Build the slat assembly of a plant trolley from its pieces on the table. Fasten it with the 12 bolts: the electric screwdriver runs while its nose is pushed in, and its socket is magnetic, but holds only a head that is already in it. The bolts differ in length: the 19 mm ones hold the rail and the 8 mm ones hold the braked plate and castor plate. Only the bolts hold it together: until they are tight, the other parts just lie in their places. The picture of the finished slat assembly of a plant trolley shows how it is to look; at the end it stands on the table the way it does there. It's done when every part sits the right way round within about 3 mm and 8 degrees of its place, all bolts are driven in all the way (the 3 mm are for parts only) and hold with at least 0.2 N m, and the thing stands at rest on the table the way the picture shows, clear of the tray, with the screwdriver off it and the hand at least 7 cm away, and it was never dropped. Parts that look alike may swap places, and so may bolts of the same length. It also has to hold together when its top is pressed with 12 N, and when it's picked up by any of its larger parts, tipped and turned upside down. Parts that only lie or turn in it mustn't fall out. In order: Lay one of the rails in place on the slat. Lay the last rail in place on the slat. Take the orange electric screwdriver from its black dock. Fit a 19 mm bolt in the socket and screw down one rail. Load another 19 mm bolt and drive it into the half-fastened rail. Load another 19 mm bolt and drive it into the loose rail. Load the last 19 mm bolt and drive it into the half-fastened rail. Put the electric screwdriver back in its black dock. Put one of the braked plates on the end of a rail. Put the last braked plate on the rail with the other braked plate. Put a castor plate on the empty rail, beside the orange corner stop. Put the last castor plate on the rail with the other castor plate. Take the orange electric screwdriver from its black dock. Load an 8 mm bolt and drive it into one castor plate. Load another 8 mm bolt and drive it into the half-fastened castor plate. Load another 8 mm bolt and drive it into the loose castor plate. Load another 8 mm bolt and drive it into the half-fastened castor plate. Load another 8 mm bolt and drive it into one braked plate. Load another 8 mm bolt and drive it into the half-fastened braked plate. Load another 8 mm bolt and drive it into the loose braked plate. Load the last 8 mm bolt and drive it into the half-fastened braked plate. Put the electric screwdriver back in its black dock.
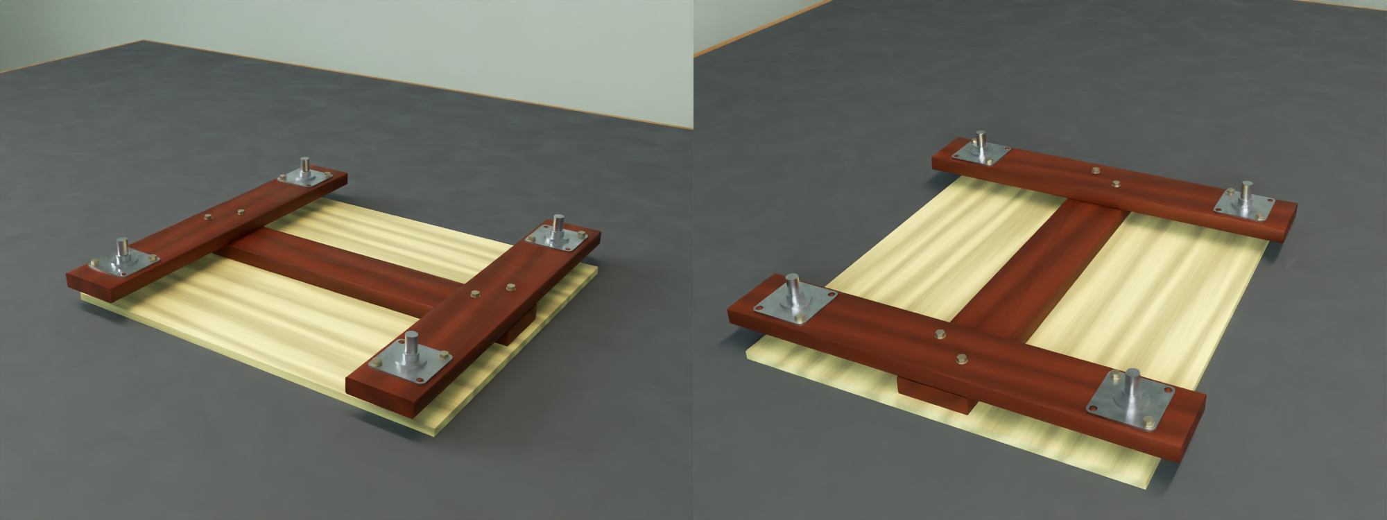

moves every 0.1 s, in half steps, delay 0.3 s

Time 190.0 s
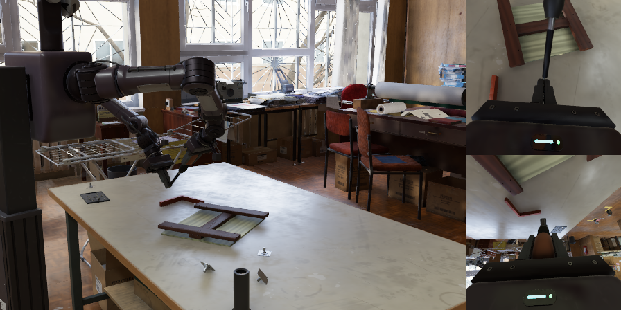C512 R456604716451570551428501430035e473518613 L436634739544578455428500430002e344532774

L499498496
R497498500504496496500
R497498500511484489500 L501500496
R497498500517476483500e501508504 L501498499
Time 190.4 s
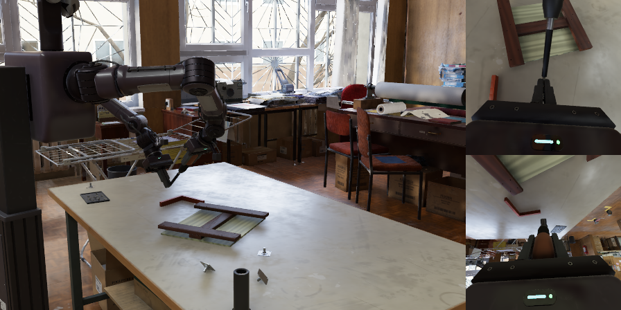C512 R456604716451570551428501430035e473518613 L435634739544578455428500430002e344532775

R496498501520474480500 L501496501
R496498499521474481500 L500494500
R496496499518474481500 L499492499
R494498500518472481500 L497494497
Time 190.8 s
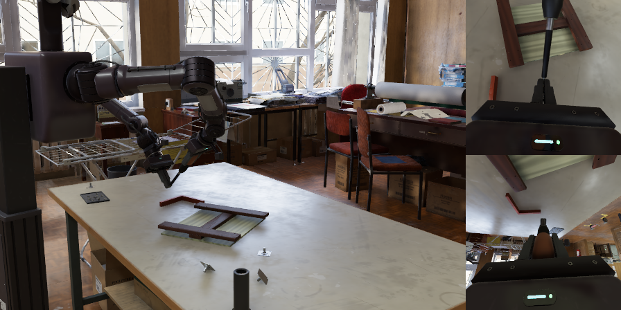C512 R457604716451571551437511423035e473518613 L436634738544578455428500430002e344532774

R494498500518472481500e501508507 L499494496
R496498499518474481500
R496500499520474480500
R494500500520474480500
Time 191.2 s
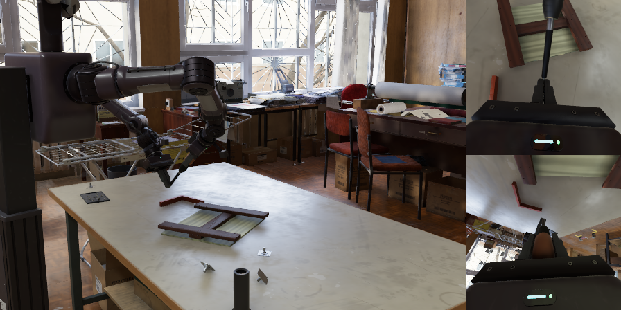C512 R457604716451570552454529416035e473518613 L436633738543578455428500430002e344532775

R494500500518474479500
R496498501518472479500e503508508
R497498500518472481500
R496500499518474481500
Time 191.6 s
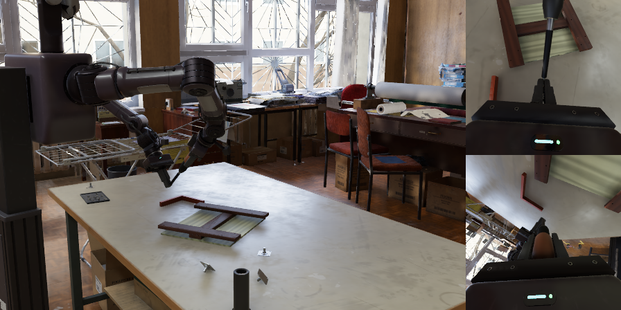C512 R457604716451570552480549415035e473518612 L436633738544578455428500430002e344532775

R496502499518474481500
R496500499518474481500
R496498499518472481500e500506508
R496498499518472479500
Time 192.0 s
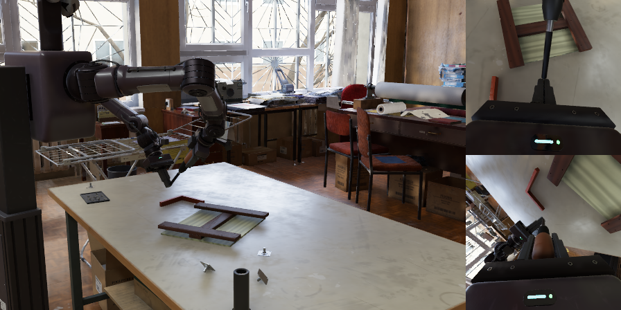C512 R456604716451570552506562422035e473519612 L436633738543578455428500430001e344532774

R496498499518474481500
R497498500511484489500
R496500499496504504500
R496498499489512509500 L497498500
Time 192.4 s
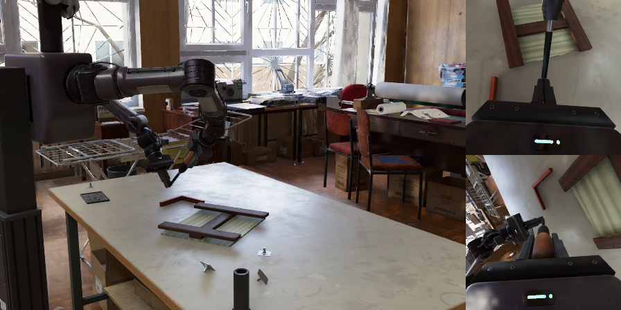C512 R456604716451570552531570436035e473519612 L436633738543578455428500430001e344532775

R496498499496504501500 L496498501
R496500499503496497500 L496500501
hold
hold
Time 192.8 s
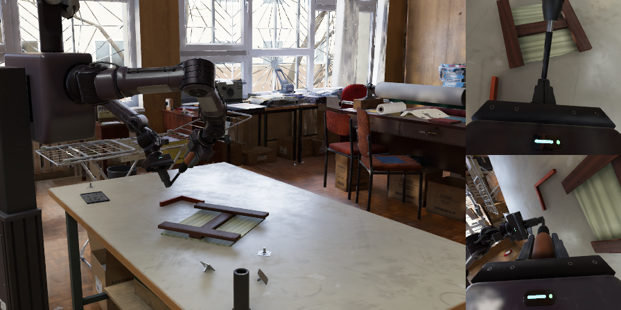C512 R457604716451570552533570437035e473519612 L436633738543578455428500430001e344532775

hold
hold
hold
hold
hold
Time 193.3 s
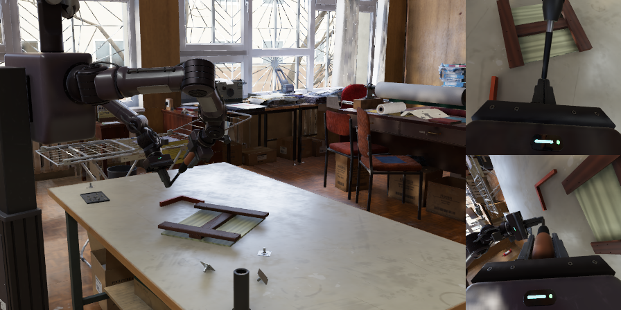C512 R456604716451569553535571439035e473519612 L436633738544578455428500430001e344532775

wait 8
L497500500500500500514
hold
hold
hold
hold
hold
R499496499500500500500
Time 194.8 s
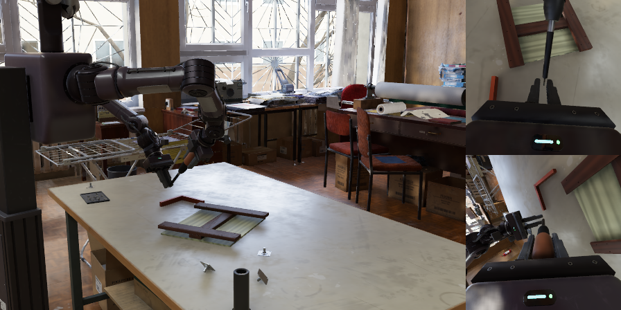C512 R456604716451570552535571439035e473519612 L436634738544578455428500430015e344532775

hold
hold
hold
hold
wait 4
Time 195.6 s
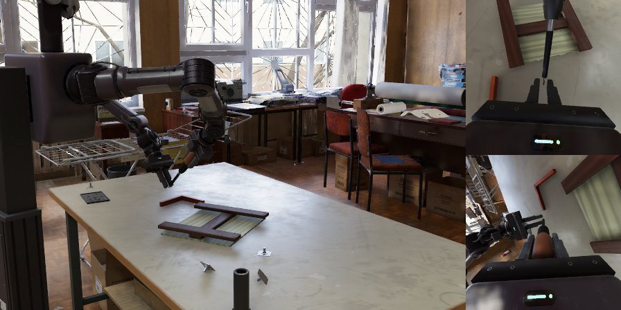C512 R457604716451570552535570438035e473519612 L436634738544578455428500430015e344532775

hold
hold
hold
hold
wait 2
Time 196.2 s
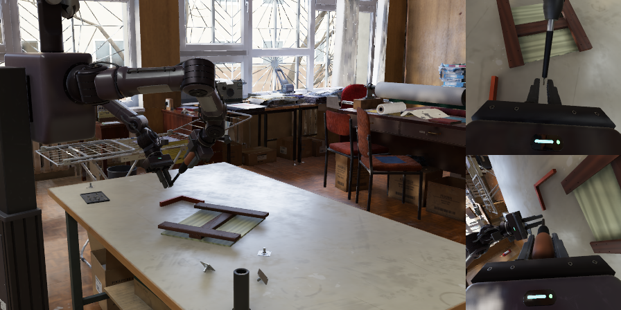C512 R457604716451570552535570438035e473519612 L436634738544578455428500430015e344532775

hold
hold
hold
hold
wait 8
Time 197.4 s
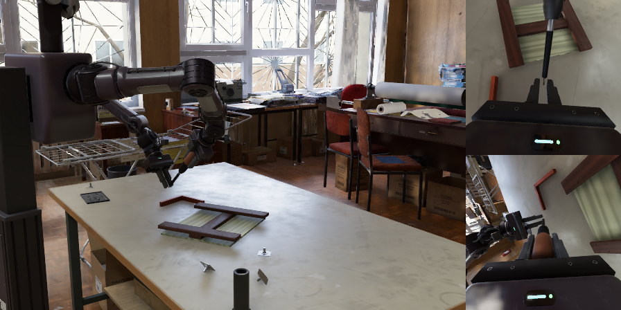C512 R457604716451570552535570438035e473519612 L436634738544578455428500430015e344532775

hold
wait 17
R501496501497504500500 L494496500
R511496503490510502500 L492496503
R526496505477520503500 L485496513
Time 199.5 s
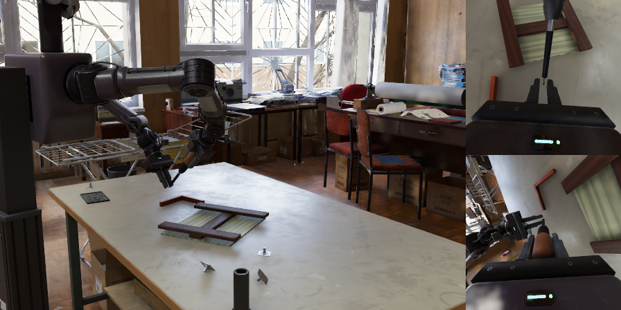C512 R457604716451570552535570438035e473519612 L436634738544578455428500430015e344532775

R541494507463534503500 L472496523501500501500
R555490509453548502500 L456502533504498504494
R565490511446558500500 L440508539506496508500
R569490512446562498500 L427510543507496510500e456496510
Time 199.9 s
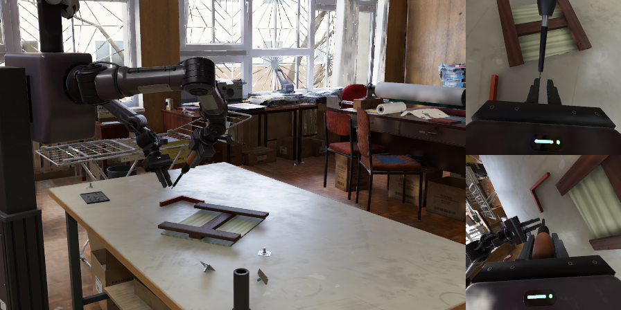C512 R460604717454574549529565429035e473518614 L434633739544578455428500430015e342532775

R571488514450566493500 L418514543510496513504
R572490512455570489500 L411518542511494517500e455498506
R574490508457570486500 L411518542511494517500e448506505
R568496505463566483500 L411520539511494517500
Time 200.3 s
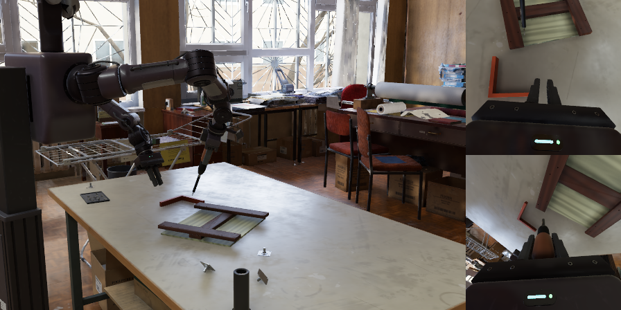C512 R472603719469589535498536407035e473512628 L424634747541581459430499429014e333529778

R558502504470556482500 L410518540511494517500
R542508502480542486500 L413514543513494515500e453504499
R524522498489524492500e478518554 L411516542513494515500
R511522497496512496500 L413514540513494515500
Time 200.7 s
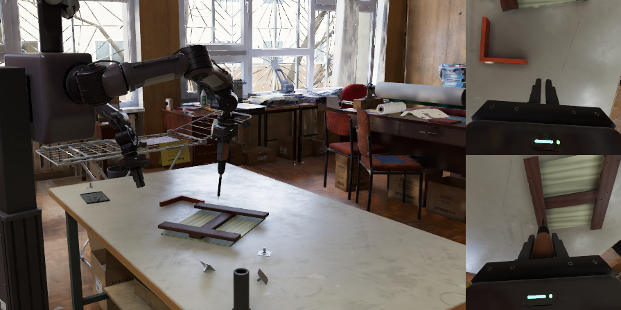C512 R491602722492599510446504416035e469510647 L402639758531590469434497425009e321529779

R503514497499504499500 L417514542514494517500e462508493
R499510496 L416516540514492517500
L413518540513492515500
L413518540513494515500e465510490
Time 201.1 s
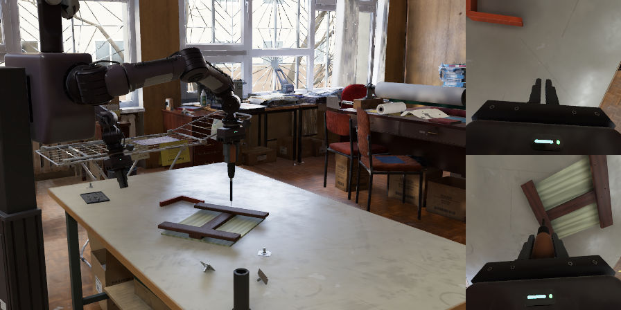C512 R497606723500600500429500430035e465512658 L383643768522595479438497422009e309528778

L414518542513494515500
L420518539514494514500
L430520535513494513500
L444522526510494510500
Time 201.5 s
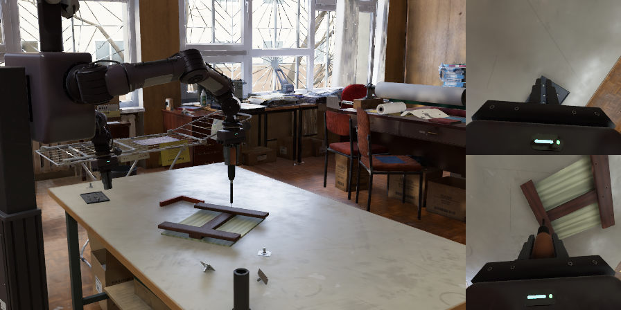C512 R497607723500600500429500430035e464513659 L364647777511599490443498418009e299530775

L465522519506496506500
L482520510503498503500
L493516501
L500508497
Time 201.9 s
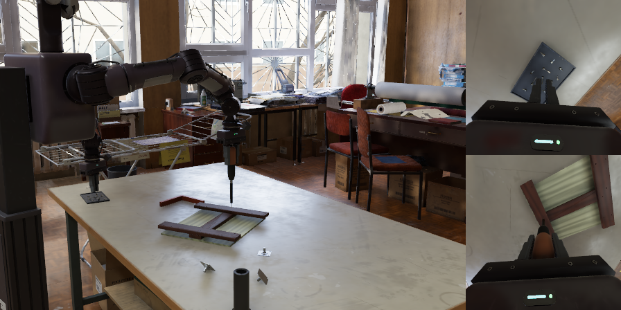C512 R497607723500600500429500430035e464513659 L348652786502600499447500415009e293531774

L500502497
hold
hold
hold
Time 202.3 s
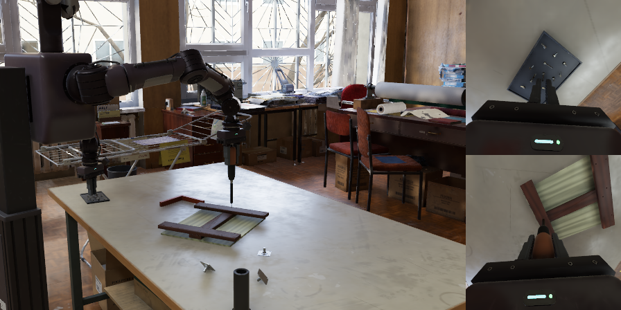C512 R497607723500600500429500430035e464514659 L346656787500600500447500415009e294533774

hold
hold
hold
hold
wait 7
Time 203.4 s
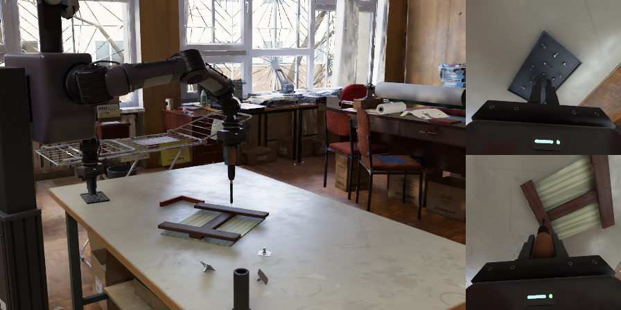C512 R497607723500600500429500430035e464513659 L346656787500600500447500415009e294533774

hold
hold
hold
hold
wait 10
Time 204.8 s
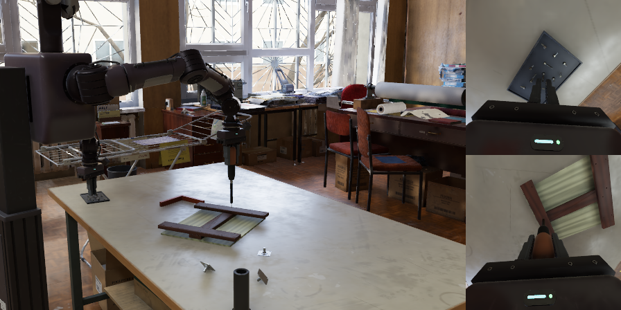C512 R497607723500600500429500430035e464513659 L346656787500600500447500415009e294533774

hold
hold
hold
hold
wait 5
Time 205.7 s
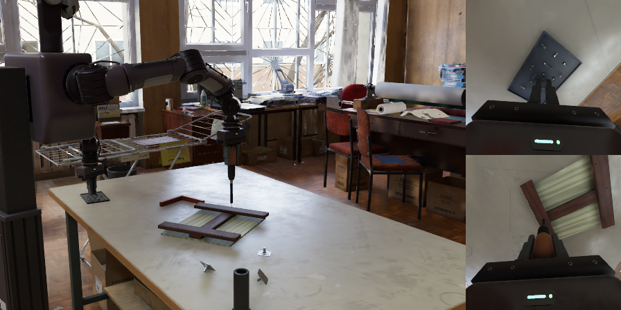C512 R497607723500600500429500430035e464513659 L346656787500600500447500415009e294533774

hold
hold
hold
hold
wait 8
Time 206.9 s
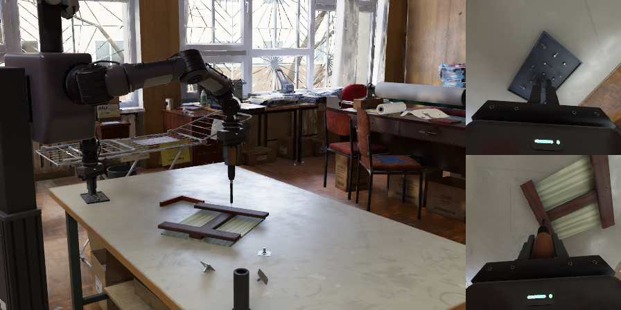C512 R497607723500600500429500430035e464513659 L346656787500600500447500415009e294533774

hold
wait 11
R501498493 L500502497
R504500490 L500508497
R506502489 L501510496
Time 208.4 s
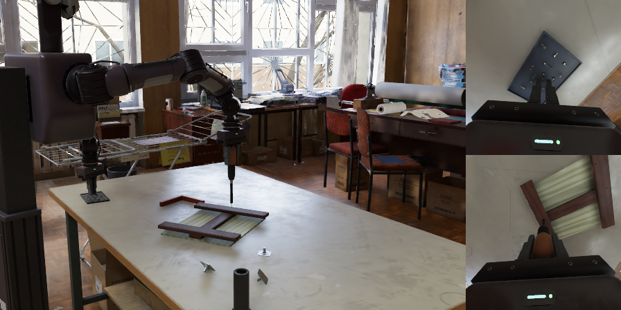C512 R497607723500600500429500430035e464513659 L346656787500600500447500415009e294533774

R503502491 L503510497
R499502493 L501506499
L500502497
R499498496
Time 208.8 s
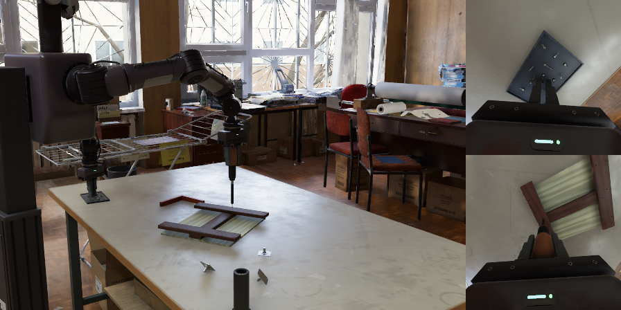C512 R498608722500600500429500430035e465514658 L346658787500600500447500415009e295533774

R500498494
R499498496
R499498499
R497498500
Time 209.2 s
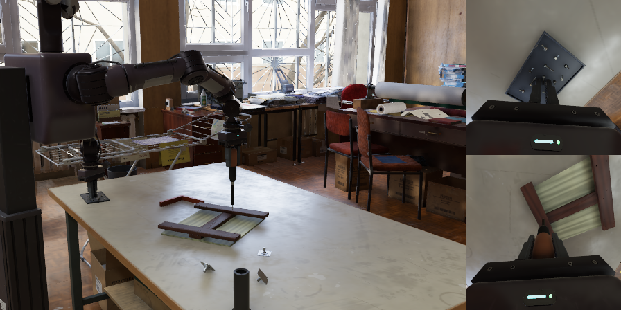C512 R498609722500600500429500430035e465514658 L346659787500600500447500415009e296534774

R496498499501500499500
R496498496
R497498494
R500498494
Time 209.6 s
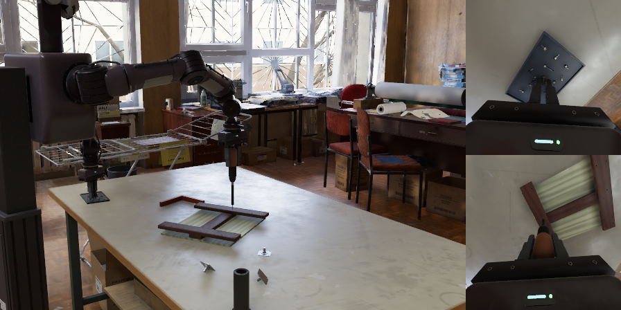C512 R498609722500600500429500430035e465514659 L346659787500600500447500415009e296534774

R501500493
R501500496
R501498499
R499496501
